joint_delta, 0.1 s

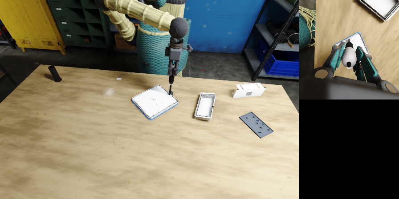R joints 139 -7 82 86 -39 -84 -29, 461 350 212, -1 -2 -100, 91 41 -2, 33. Torso joints 302. Base. Camera 1134 634 750, -57 -37 -73, -54 84 -1

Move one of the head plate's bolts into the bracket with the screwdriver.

R499500499503499503501468 B500500500
